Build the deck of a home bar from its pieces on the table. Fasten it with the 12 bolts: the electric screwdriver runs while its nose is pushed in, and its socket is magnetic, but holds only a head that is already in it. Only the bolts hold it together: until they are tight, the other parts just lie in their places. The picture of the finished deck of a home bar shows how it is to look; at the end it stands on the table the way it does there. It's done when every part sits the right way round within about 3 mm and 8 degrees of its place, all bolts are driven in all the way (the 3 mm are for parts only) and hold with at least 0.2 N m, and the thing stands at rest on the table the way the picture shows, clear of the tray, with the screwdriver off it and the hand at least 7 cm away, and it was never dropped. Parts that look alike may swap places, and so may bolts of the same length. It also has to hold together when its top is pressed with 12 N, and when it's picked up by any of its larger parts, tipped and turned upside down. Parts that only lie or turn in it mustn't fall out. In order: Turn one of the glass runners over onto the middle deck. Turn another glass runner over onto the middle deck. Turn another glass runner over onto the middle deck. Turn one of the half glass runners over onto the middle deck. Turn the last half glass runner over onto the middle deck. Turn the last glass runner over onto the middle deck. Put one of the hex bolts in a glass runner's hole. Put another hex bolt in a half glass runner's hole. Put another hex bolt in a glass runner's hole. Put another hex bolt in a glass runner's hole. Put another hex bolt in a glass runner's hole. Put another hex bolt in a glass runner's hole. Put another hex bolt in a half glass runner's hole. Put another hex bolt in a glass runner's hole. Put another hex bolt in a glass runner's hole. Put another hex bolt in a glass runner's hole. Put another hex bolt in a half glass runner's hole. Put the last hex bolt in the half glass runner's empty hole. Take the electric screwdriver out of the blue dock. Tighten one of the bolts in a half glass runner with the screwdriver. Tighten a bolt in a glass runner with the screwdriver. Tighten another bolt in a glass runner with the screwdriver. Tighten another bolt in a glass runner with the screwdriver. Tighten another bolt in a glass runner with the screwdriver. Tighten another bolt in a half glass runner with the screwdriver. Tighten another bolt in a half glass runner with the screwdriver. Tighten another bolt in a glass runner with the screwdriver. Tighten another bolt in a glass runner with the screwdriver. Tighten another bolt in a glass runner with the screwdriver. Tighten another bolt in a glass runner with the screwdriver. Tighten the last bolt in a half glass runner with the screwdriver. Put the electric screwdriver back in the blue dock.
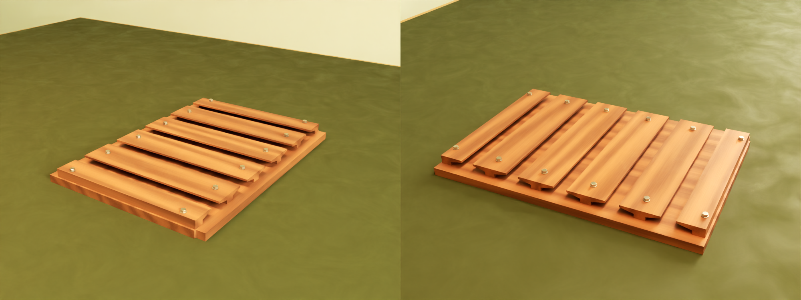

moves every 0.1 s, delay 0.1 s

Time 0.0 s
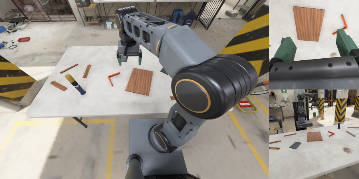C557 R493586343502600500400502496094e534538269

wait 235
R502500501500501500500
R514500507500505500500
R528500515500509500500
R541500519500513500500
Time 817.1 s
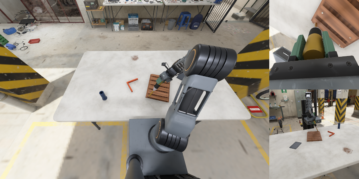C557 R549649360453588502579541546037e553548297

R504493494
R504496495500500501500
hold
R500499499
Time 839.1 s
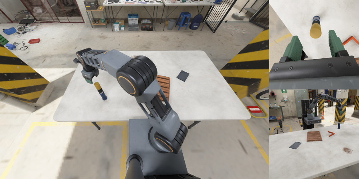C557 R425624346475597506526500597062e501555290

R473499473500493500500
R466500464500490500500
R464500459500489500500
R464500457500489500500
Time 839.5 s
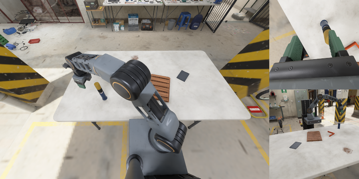C557 R414624334475597504515500599062e497557288

R465499455500489500500
R468499454500490500500
R471499453500490501500
R472499452500489501500
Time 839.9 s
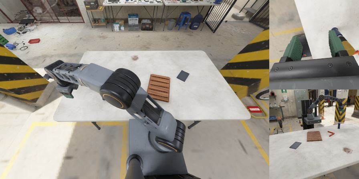C557 R400623316475597500500500600062e490560282

R474499450500489500500
R476499448499489500500
R479500447499490500500
R481501447500490501500
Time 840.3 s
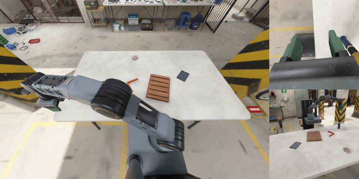C557 R389623295475597496484500599062e484563275

R483502447500490500500
R485500451500491500500
R488500458500492500500
R492500467499494501500
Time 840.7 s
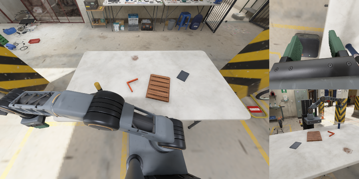C557 R382624273476597493471499596062e479567267

R496500478499496500500
R498500490
R499500498500499500500
hold
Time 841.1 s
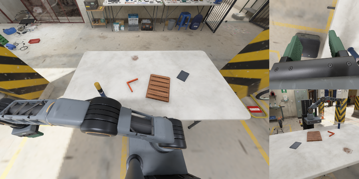C557 R381624266476597492466500594062e477569263

hold
hold
hold
hold
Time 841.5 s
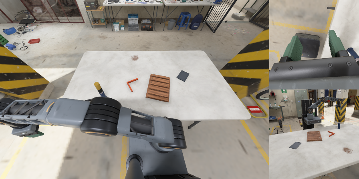C557 R381624266476597491466500594062e477569263

hold
hold
hold
hold
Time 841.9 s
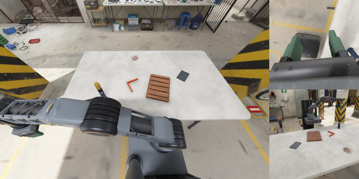C557 R381624266476597491466500594062e477569263

done
